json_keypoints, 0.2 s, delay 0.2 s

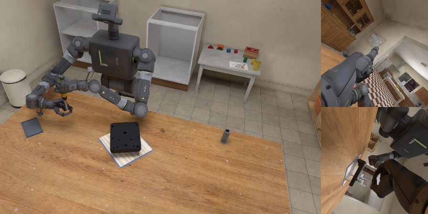R 430 -115 140, 38 91 -20, -92 38 0, 0, tips 18 40 107, 19 52 108, 7 45 63, -10 43 56, -22 42 51. L 420 -179 372, -9 -99 12, -98 7 -19, 0, tips 66 -95 79, 21 -34 65, 6 -30 59, -11 -27 54, -29 -43 71. Base. Camera 1317 625 1126, -75 -17 -65, -27 96 7
{"right": {"points": [384.9, -223.6, 163.3, 439.3, -118.8, 139.8, 420.8, -111.1, 139.7], "thumb": [17.7, 39.9, 106.6], "index": [19.1, 51.8, 108.0], "middle": [6.6, 44.6, 62.5], "ring": [-9.9, 42.5, 55.9], "little": [-21.9, 41.6, 50.7]}, "left": {"points": [430.8, -60.1, 357.6, 410.3, -178.1, 369.7, 429.9, -179.5, 373.5], "thumb": [65.6, -95.1, 79.3], "index": [21.4, -34.2, 64.6], "middle": [5.5, -30.2, 59.0], "ring": [-11.1, -26.8, 53.6], "little": [-28.7, -43.0, 71.4]}, "base": [0.0, 0.0, 0.000]}

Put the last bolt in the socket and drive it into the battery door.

{"right": {"points": [385.1, -223.7, 163.3, 439.6, -118.9, 139.8, 421.1, -111.3, 139.8], "thumb": [19.1, 54.9, 97.6], "index": [23.1, 36.8, 96.2], "middle": [6.6, 44.7, 62.4], "ring": [-10.3, 43.2, 56.3], "little": [-21.6, 41.6, 50.7]}, "left": {"points": [429.0, -58.6, 356.1, 408.6, -176.7, 367.7, 428.7, -178.0, 371.7], "thumb": [63.9, -95.7, 79.5], "index": [21.5, -34.9, 62.1], "middle": [5.5, -32.7, 57.5], "ring": [-11.4, -28.5, 51.0], "little": [-28.8, -42.7, 69.8]}}
